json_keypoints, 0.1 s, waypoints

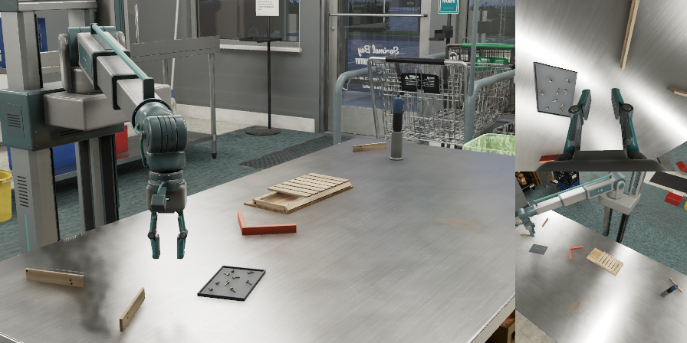R 765 -463 88, 0 -3 -100, -80 -60 2, 34. Base. Camera 1687 -1411 578, -58 78 -25, 81 59 -1
{"arm": {"points": [765.6, -459.8, 208.4, 787.3, -446.6, 88.0, 743.6, -479.1, 88.9]}, "base": [0.0, 0.0, 0.000]}

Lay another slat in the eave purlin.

{"arm": {"points": [784.3, -570.9, 198.4, 807.5, -558.5, 78.2, 761.5, -587.6, 78.7]}, "base": [-0.1, 0.6, 0.000]}
